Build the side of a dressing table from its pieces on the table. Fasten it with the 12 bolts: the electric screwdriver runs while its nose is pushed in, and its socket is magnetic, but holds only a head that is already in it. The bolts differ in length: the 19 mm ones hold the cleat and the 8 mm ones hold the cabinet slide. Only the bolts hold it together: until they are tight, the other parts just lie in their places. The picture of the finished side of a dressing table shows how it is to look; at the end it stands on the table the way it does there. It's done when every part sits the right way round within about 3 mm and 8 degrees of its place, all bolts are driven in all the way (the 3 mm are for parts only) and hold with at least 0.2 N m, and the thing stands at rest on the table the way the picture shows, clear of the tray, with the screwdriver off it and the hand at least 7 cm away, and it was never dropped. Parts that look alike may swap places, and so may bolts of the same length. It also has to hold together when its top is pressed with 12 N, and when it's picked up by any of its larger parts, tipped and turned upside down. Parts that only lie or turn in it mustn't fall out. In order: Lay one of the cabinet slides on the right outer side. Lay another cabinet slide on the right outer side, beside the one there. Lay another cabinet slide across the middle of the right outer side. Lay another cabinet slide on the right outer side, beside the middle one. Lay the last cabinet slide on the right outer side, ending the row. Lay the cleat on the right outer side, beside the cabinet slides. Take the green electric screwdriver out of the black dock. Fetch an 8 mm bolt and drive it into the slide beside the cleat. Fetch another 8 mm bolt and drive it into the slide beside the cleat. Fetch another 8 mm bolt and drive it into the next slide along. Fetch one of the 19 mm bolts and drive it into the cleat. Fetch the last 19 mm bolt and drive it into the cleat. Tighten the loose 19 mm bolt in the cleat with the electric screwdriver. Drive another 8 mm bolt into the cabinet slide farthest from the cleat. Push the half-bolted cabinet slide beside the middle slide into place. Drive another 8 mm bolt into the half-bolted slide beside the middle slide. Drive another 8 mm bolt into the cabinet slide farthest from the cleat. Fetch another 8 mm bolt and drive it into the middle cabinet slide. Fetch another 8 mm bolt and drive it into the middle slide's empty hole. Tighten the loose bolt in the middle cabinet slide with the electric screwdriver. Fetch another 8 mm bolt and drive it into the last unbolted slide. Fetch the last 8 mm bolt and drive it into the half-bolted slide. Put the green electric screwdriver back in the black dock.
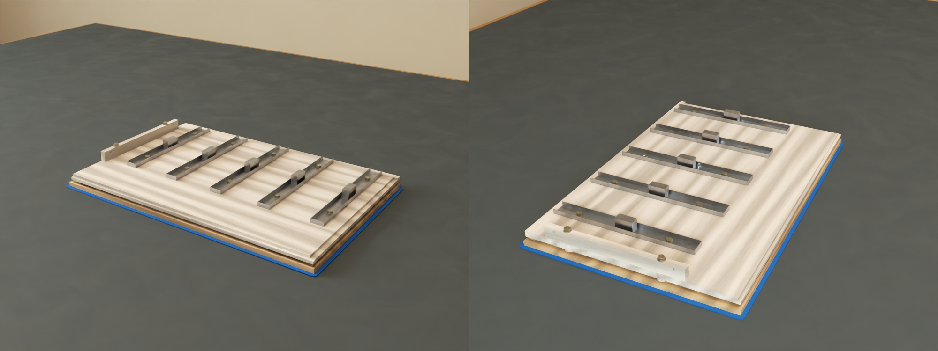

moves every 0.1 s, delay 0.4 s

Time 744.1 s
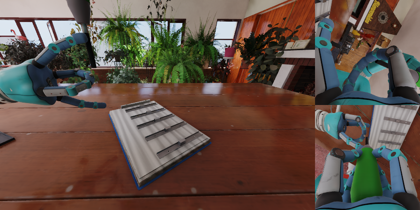C525 R465475306499600501600501493027t500479622i520500622m500519622r479500622e535439315 L463512307591498541460475588000t500505611i575500622m500494611r425500622e373504226 E476525

Ri460497465m503461467r539497469
Ri460497465m503461467r539497469
Ri460497465m503461467r539497469
Ri460497465m503461467r539497469
Ri459497465m503461467r539497469
Ri459497465m503461467r539497469
Ri460497465m503461467r539497469
Ri460497465m503461467r539497469
Ri460497465m503461467r539497469
Ri459497465m503461467r539497469
Ri459497465m503461467r539497469
Ri460497465m503461467r539497469
Ri460497465m503461467r539497469
Ri460497465m503461467r539497469
Ri459497465m503461467r539497469
Ri459497465m503461467r539497469
Ri460497465m503461467r539497469
Ri460497465m503461467r539497469
Ri460497465m503461467r539497469
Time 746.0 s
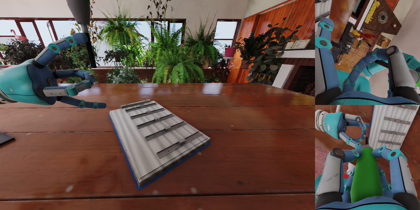C525 R465475306499600501600501493027t500479622i520500622m500519622r479500622e535439315 L463512307591498541460475588000t500505611i575500622m500494611r425500622e373504226 E476525

Ri459497465m503461467r539497469
Ri459497465m503461467r539497469
Ri460497465m503461467r539497469
Ri460497465m503461467r539497469
Ri460497465m503461467r539497469
Ri459497465m503461467r539497469
Ri459497465m503461467r539497469
Ri460497465m503461467r539497469 L501498499
Ri460497465m503461467r539497469 L503496500
Ri460497465m503461467r539497469 L506494501
Ri459497465m503461467r539497469 L506493501
Ri459497465m503461467r539497469 L505493500
Ri460497465m503461467r539497469 L503493499
Ri460497465m503461467r539497469 L501494499
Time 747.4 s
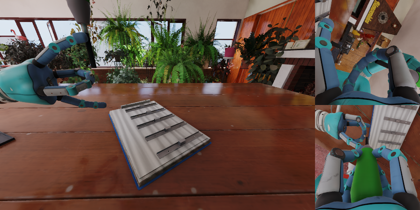C525 R465475306499600501600501493027t500479622i520500622m500519622r479500622e535439315 L463511307591498541460475588000t500505611i575500622m500494611r425500622e374504226 E476525

Ri460497465m503461467r539497469 L500496500
Ri459497465m503461467r539497469 L500497500
Ri460497465m503461467r539497469
Ri460497466m503461467r539497469
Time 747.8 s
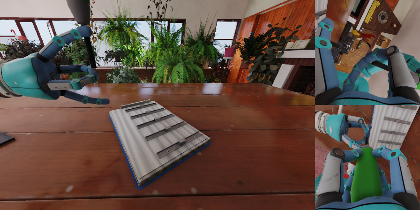C525 R465475306499600501600501493027t500479622i520500622m500519622r479500622e535439315 L465509308591498541460475588000t500505611i575500622m500494611r425500622e374502228 E476525

Ri460497465m503461467r539497469 L500497499
Ri459497465m503461467r539497469
Ri460497465m503461467r539497469 L501496500
Ri460497466m503461468r539497470
Ri460497466m503461467r538497469
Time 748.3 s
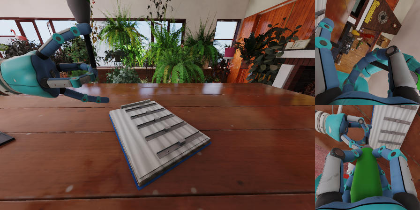C525 R465475307499600501600501493027t500479622i520500622m500519622r479500622e535439315 L465508308591498541460475588000t500505611i575500622m500494611r425500622e374502228 E476525

Ri460497466m503461467r538497469 L500498499
Ri460497466m503461467r538497469
Ri460497466m503461468r538497470
Ri460497466m503461468r538497470
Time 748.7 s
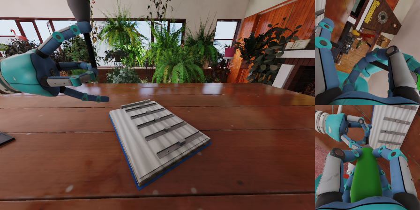C525 R465475307499600501600501493027t500479622i520500622m500519622r479500622e535439315 L465508308591498541460475588000t500505611i575500622m500494611r425500622e374501228 E476525

Ri460497466m503461468r538497470
Ri460497465m503461467r539497469
Ri460497465m503461467r539497469
Ri460497466m503461467r538497469 L501498499t500495496m500508493
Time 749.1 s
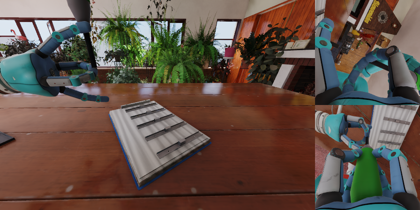C525 R465475307499600501600501493027t500479622i520500622m500519622r479500622e535439315 L465508308591498541460475588000t500505611i575500622m500494611r425500622e374501228 E476525

Ri460497466m503461467r538497469 L501498498t500497497m500506495
Ri460497466m503461467r538497469 Lt500498498i502500500m500504497r499500500
Ri459497465m503461467r539497469 L501497498t500498499i504500498m500503498r496500499
Ri459497465m503461467r539497469 Lt500499499i506500497m500502498r494500497
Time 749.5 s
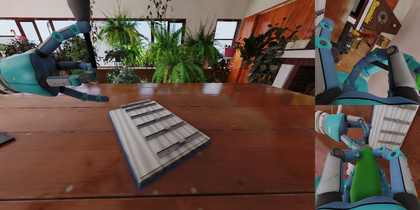C525 R465475307499600501600501493027t500479622i520500622m500519622r479500622e535439315 L465508308591498541460475588000t500505611i575500622m500494611r425500622e374501228 E476525

Rt501532478i460497466m503461468r539497469 L501498498i507500496m500502499r493500496
Ri460497466m503461468r539497469 Lt500499500i508500496r493500496
Ri459497465m503461467r539497469 Li508500496m500501499r493500496
Rt501531478i459497465m503461467r539497469 L501498499i506500496r494500496
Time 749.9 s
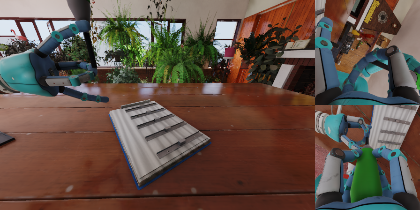C525 R465475307500600501600501493027t500479622i520500622m500519622r479500622e535439315 L465507308591498541460475588000t500505611i577500621m500494611r423500621e373501228 E476525

Ri460497465m503461467r539497469 Li504500497m500501499r495500497
Ri460497465m503461467r539497469 L501499499i503500497r496500497
Ri460497465m503461467r539497469 L501501499i503500498r497500498
Ri459497465m503461467r539497469 L501503500i503500498r497500497
